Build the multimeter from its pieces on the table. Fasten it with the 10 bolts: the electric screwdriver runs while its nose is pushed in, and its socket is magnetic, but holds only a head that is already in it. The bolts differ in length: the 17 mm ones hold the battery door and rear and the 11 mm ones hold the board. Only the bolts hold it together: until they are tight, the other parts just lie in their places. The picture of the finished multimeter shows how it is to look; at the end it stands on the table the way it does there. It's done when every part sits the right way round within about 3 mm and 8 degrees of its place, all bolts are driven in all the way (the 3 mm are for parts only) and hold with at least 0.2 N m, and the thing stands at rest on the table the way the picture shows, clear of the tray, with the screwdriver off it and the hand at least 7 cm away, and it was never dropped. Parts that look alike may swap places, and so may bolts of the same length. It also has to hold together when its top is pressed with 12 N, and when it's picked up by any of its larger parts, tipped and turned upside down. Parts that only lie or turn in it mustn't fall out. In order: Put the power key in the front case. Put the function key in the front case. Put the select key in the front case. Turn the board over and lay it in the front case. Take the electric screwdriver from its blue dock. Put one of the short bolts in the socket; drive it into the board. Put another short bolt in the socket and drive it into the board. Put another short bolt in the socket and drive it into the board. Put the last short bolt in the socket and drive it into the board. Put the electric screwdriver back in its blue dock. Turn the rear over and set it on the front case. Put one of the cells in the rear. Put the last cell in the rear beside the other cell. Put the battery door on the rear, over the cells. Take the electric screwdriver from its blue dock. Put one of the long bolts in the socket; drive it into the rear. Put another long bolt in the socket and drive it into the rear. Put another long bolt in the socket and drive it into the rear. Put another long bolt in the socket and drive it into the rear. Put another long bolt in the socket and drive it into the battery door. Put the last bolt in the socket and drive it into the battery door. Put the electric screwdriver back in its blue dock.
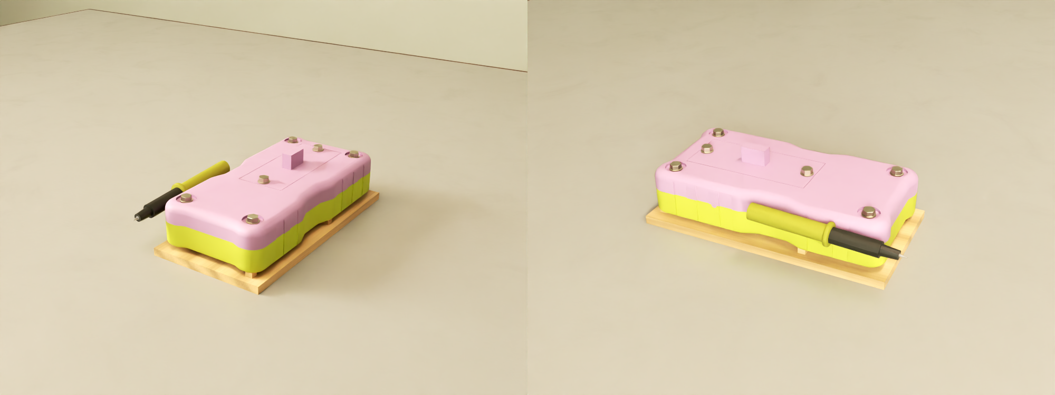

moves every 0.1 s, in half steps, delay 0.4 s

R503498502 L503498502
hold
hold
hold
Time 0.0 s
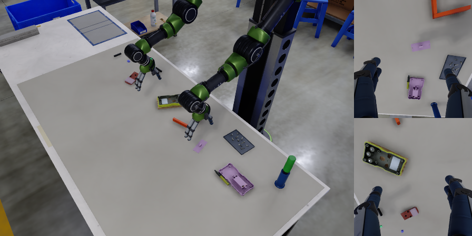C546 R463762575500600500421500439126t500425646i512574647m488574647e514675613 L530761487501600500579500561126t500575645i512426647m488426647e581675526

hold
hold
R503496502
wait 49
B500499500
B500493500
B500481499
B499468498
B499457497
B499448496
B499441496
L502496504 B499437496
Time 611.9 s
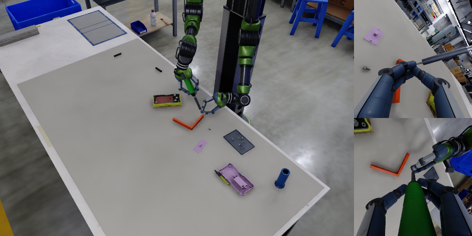C546 R522752545541590482591460505019t500481645i512517645m488519646e526691642 L539784541417531453446434552000t500503644i512498645m488497646e599707606

R498492506
R497488508
R492484514500498503500
R484484523502496504500 L498500506496502499500
R471492543504492511500 L490502515485508496500t500501500i500498500m500500499
R459502562505488517500 L481502528472516491500t500506501i500494501m500496500
R449516582506484522500 L471502543455524485500t500508501i500492501m500494500
R443520592506482525500 L465502554446530481500m500494501
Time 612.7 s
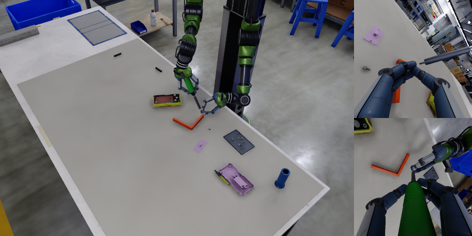C546 R521751546540590482592460505019t500481645i512517645m488519646e526692643 L539784541417531453446434552000t500503644i512498645m488497646e599707606

R441520601507480526500 L463504560440534479500i500496501
R441518604508480529500 L463506560439536478500
R443520602508480529500 L462508559438536479500
R444522601509480527500 L461508556438536479500
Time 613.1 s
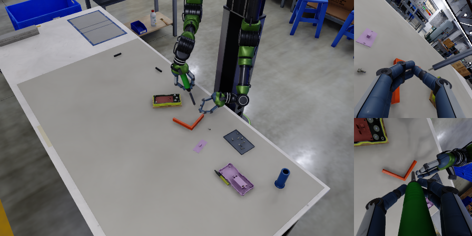C546 R514752557532594487595469511019t500481645i512517645m488519646e526697653 L536785545414527456449448568000t500509645i512493646m488493646e599707606

R446526595507482526500 L460508555438536479500
R452528587507482523500 L460508555439536478500
R464536568505486519500 L460508555439536478500
R477542548505490514500 L460510558439536478500
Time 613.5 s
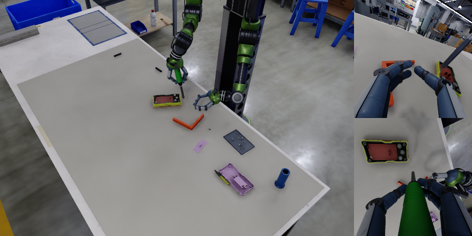C546 R502756577515599496596487523019t500481645i512517645m488519646e527703668 L528786557409523467463489592004t500511645i512490647m488490647e600707610

R490540525 L461510556438536479500
R497530510 L463510557438536479500
R500516503 L463506557438534479500
L462506559439534478500
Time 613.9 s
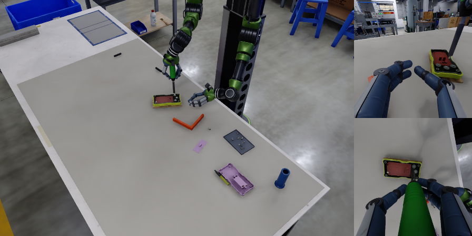C546 R495761589504600500595496531019t500481645i512517645m488519646e529706679 L521788565406525476482523596004t500511645i512490647m488490647e603707615

L461506556440534479500
L463504550446532481500
L470502538458524485500
L482498526470516489500
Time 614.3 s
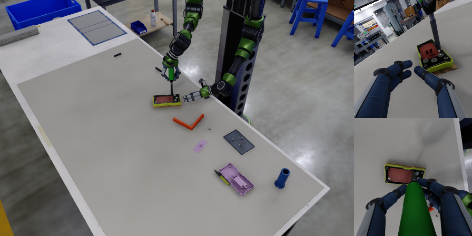C546 R494767591502600501595498532019t500482645i512517645m488519646e529706680 L515790575405529486506558581004t500511645i512490647m488490647e609706618

L492498514484510495500
hold
hold
hold
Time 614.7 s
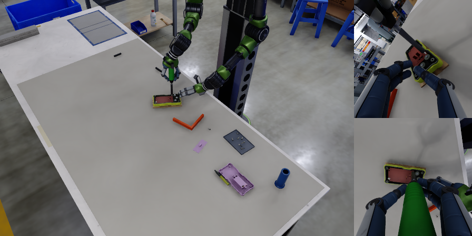C546 R494767591502600501595498532019t500482645i512517645m488519646e529706680 L508791583407536493526578557004t500511645i512490647m488490647e613706617

hold
hold
hold
hold
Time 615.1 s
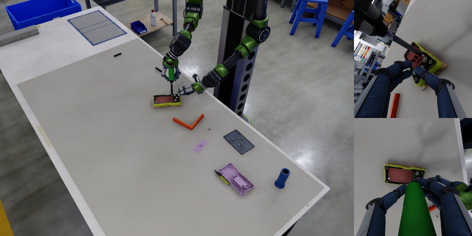C546 R494767591502600501595498532019t500482645i512517645m488519646e529706680 L508791584407537494529580552004t500511645i512490647m488490647e614706617

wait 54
R502498501
R501500498
R501502498
R501504498
R500504500
hold
hold
hold
hold
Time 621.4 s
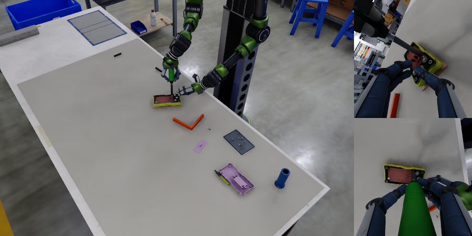C546 R494768590502600501595498532019t500482645i512517645m488519646e529706679 L508791584407537494529580552004t500511645i512490647m488490647e614706617

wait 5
R500498503
R502500504
hold
R500500503
R500500500
hold
hold
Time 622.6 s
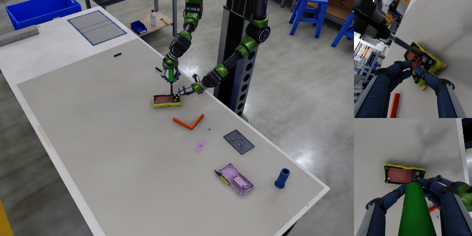C546 R494769590502600501595498532019t500482645i512517645m488519646e529706679 L508791584407537494529580552004t500511645i512490647m488490647e614706617

R502500501
hold
R504498501
hold
R503498502
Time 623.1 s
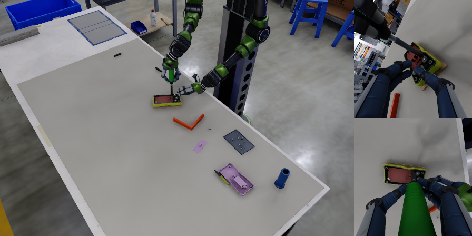C546 R494769590502600501595498532019t500482645i512517645m488519646e529706679 L508791584407537494529580552004t500511645i512490647m488490647e613706617

R502496504
R501496506
R499498504
R499500504
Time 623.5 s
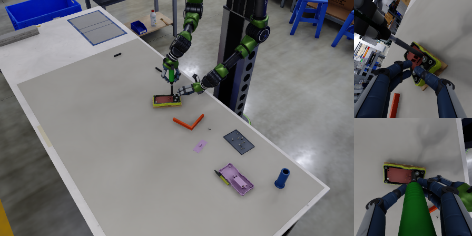C546 R494769590502600501595498532019t500481645i512517645m488519646e529706679 L508791584407537494529580552004t500511645i512490647m488490647e613706617

R498500503
R498500503
hold
R499498502
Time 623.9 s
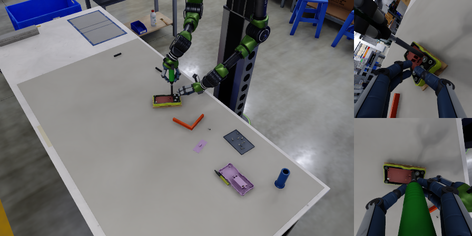C546 R494769590502600500595498532019t500482645i512517645m488519646e529706680 L508791584407537494529580552004t500511645i512490647m488490647e614706617

R500498500
R502500501
hold
R503498502
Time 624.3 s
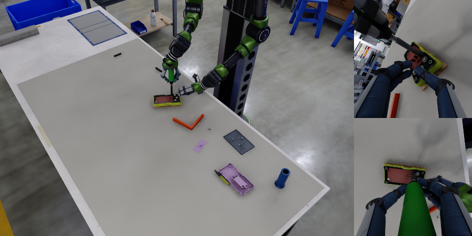C546 R494769590502600500595498532019t500482645i512517645m488519646e529706680 L508791584407537494529580553004t500511645i512490647m488490647e614706617

hold
hold
Ri500481492
hold
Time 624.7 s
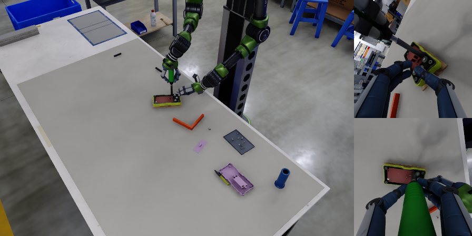C546 R494769590502600500595498532019t500482645i512517645m488519646e529706679 L508791584407537494529580552004t500511645i512490647m488490647e614706617

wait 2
R500500503
R502502501
R500504500
R500504500
hold
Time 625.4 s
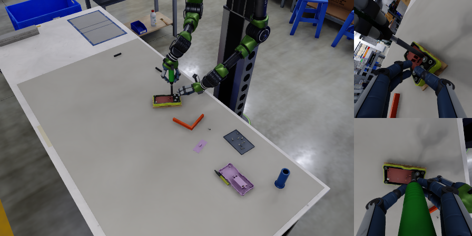C546 R494769590502600500595498532019t500482645i512517645m488519646e529706679 L508791584407537494529580552004t500511645i512490647m488490647e614706617

R500498503
hold
hold
hold
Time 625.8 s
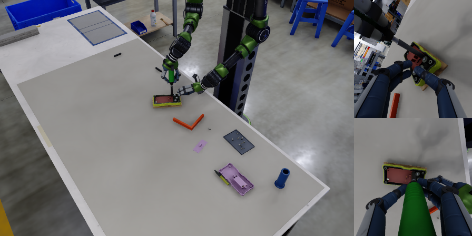C546 R494770590502600501595498532019t500482645i512517645m488519646e529706679 L508791584407537494529580552004t500511645i512490647m488490647e614706617

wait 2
R502498501
R502500501
R502506501
R500512503
R499514504
R499510507
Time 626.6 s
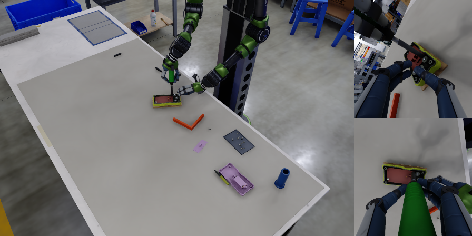C546 R494770590502600501595498532019t500482645i512517645m488519646e529706679 L508791584407537494529580552004t500511645i512490647m488490647e614706617

R498508509
R498508509
R498510509
hold
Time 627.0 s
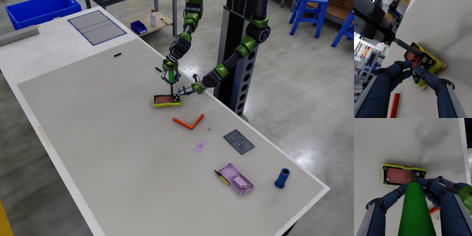C546 R494771590502600500595498532019t500482644i512517645m488519646e528706679 L508791584407537494529580552004t500511645i512490647m488490647e613706617

R499510507
hold
R501512506
hold
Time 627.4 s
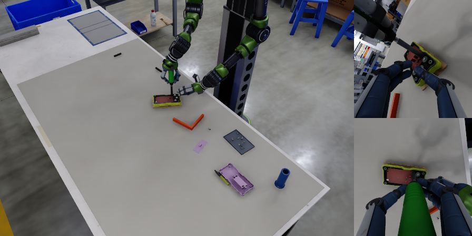C546 R494771591502600500595498532019t500482644i512517645m488519646e529706680 L508791584407537494529580552004t500511645i512490647m488490647e613706617

Rt500528486
hold
hold
hold
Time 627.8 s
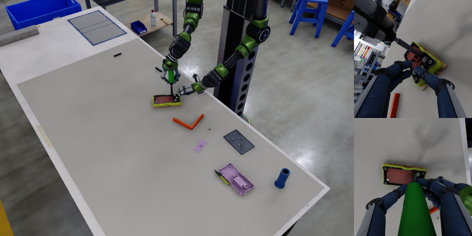C546 R494771590502600500595498532019t500482644i512517645m488519646e529706680 L508791584407537494529580552004t500511645i512490647m488490647e613706617

hold
hold
hold
hold
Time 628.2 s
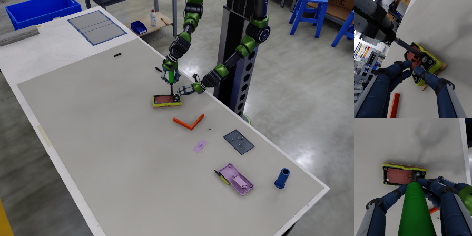C546 R494771590502600500595498532019t500482644i512517645m488519646e529706680 L508791584407537494529580552004t500511645i512490647m488490647e613706617

hold
hold
hold
hold
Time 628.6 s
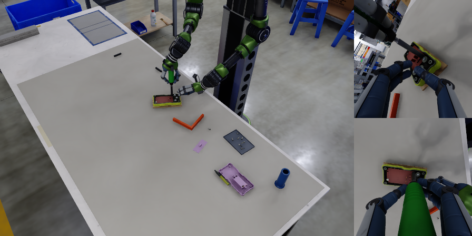C546 R494771590502600500595498532019t500482644i512517645m488519646e529706680 L508791584407537494529580552004t500511645i512490647m488490647e613706617

hold
hold
hold
hold
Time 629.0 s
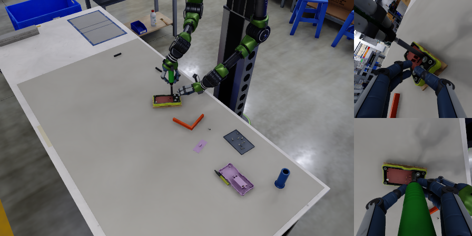C546 R494771590502600500595498532019t500482644i512517645m488519646e529706680 L508791584407537494529580552004t500511645i512490647m488490647e613706617

hold
hold
hold
hold
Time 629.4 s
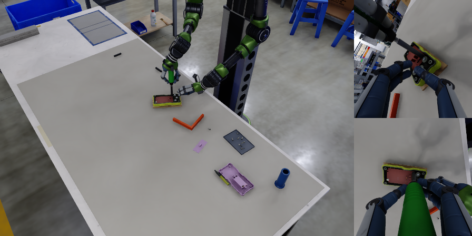C546 R494771591502600500595498532019t500482644i512517645m488519646e529706680 L508791584407537494529580552004t500511645i512490647m488490647e613706617

hold
R499512507
hold
hold
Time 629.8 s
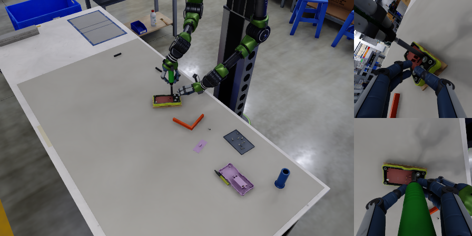C546 R494771591502600500595498532019t500482644i512517645m488519646e529706680 L508791584407537494529580552004t500511645i512490647m488490647e613706617

hold
hold
hold
hold
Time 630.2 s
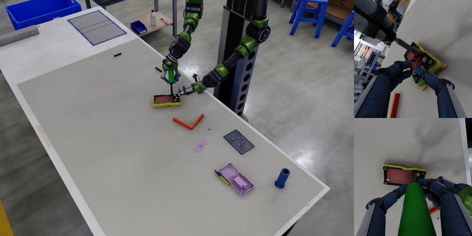C546 R493771591502600500595498532019t500482644i512517645m488519646e529706680 L508791584407537494529580552004t500511645i512490647m488490647e613706617

hold
hold
hold
hold
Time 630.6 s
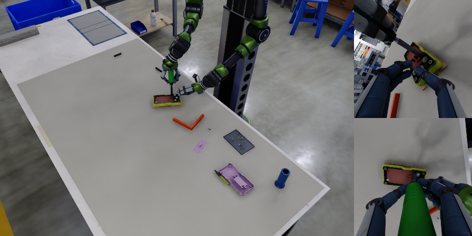C546 R493771591502600500595498532019t500482644i512517645m488519646e529706680 L508791584407537494529580552004t500511645i512490647m488490647e613706617

hold
hold
Rm500474488
hold
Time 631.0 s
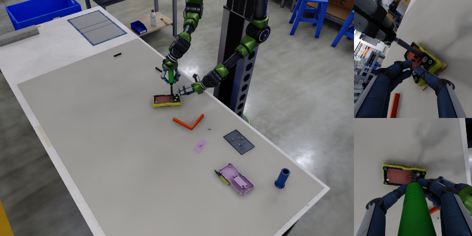C546 R493771591502600500595498532019t500482644i512517645m488519646e529706680 L508791584407537494529580552004t500511645i512490647m488490647e613706617

hold
hold
hold
R501514506
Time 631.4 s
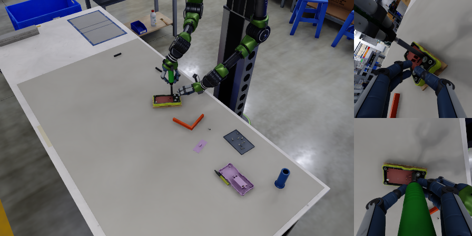C546 R493771591502600500595498532019t500482644i512517645m488519646e529706680 L508791584407537494529580552004t500511645i512490647m488490647e613706617

R501512506
hold
hold
hold
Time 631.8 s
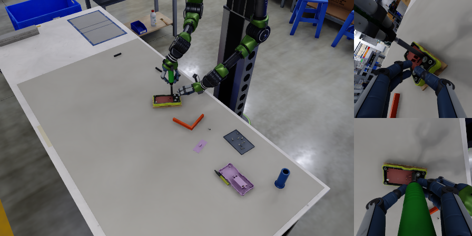C546 R493771591502600500595498532019t500482644i512517645m488519646e529706680 L508791584407537494529580552004t500511645i512490647m488490647e613706617

hold
hold
hold
hold
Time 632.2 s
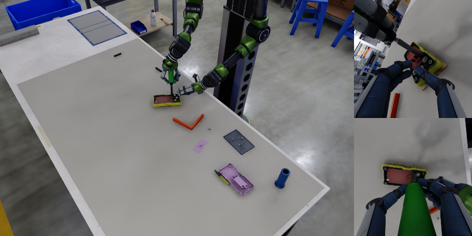C546 R493771591502600500595498532019t500482644i512517645m488519646e529706680 L508791584407537494529580552004t500511645i512490647m488490647e613706617

hold
hold
R501512508
R500512510
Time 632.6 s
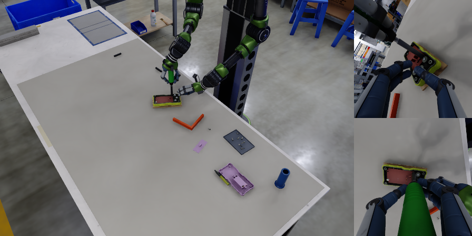C546 R493771591502600500595498532019t500482644i512517645m488519646e529706680 L508791584407537494529580552004t500511645i512490647m488490647e613706617

hold
R499512507
R501512506
hold
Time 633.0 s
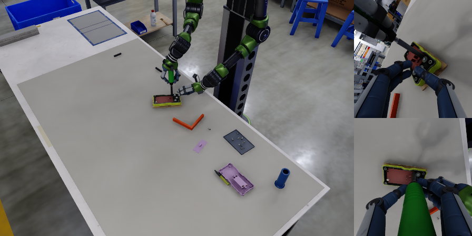C546 R493771591502600500595498532019t500482644i512517645m488519646e529706680 L508791584407537494529580552004t500511645i512490647m488490647e613706617

R502512507
hold
R504512508
R503512510
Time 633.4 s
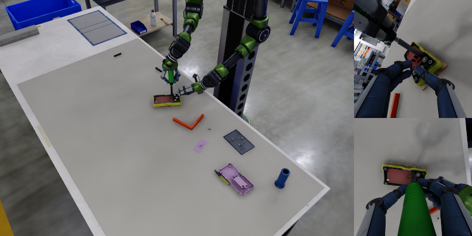C546 R493771591502600499595498532019t500482644i512517645m488520646e529706680 L508791584407537494529580552004t500511645i512490647m488490647e613706617

hold
R500512510
hold
R498514509
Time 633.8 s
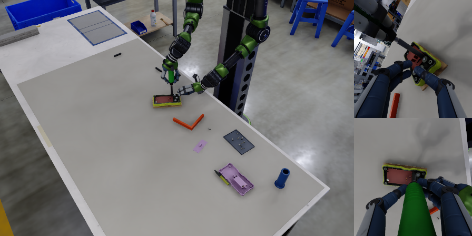C546 R494771591502600499595498532019t500482644i512517645m488519646e529706680 L508791584407537494529580552004t500511645i512490647m488490647e613706617

hold
R498512509
R498512506
hold
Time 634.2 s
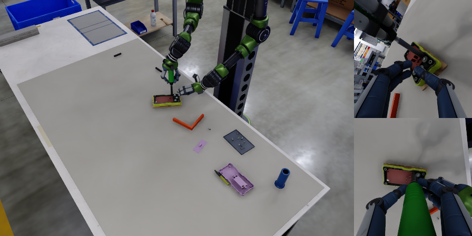C546 R493771591502600499595498532019t500482644i512517645m488520646e529706680 L508791584407537494529580552004t500511645i512490647m488490647e613706617

R499512504
hold
R501514506
R502512507
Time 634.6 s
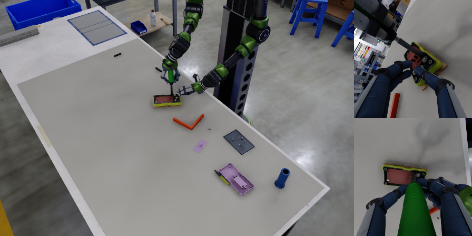C546 R493771591502600499595498532019t500482644i512517645m488520646e529706680 L508791584407537494529580552004t500511645i512490647m488490647e613706617

hold
hold
hold
hold
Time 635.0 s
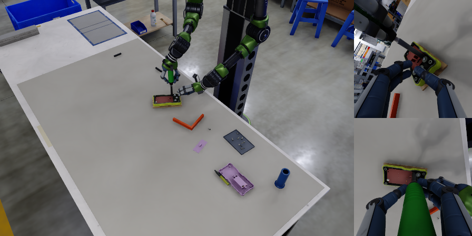C546 R493771591502600499595498532019t500482644i512517645m488520646e529706680 L508791585407537494529580552004t500511645i512490647m488490647e613706617

hold
hold
hold
hold
